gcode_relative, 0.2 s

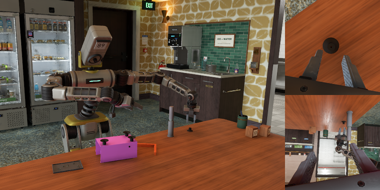R 475 88 1055, -14 87 -46, -93 -28 -24, 66. L 278 680 840, -18 16 -97, 68 73 0, 39. Base. Camera 1692 -629 1411, -83 52 -20, 53 85 2

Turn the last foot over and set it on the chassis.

T2 G91 G1 X-3.0 Y0.6 Z-13.0 A0.0 B0.0 C0.0 S35.8
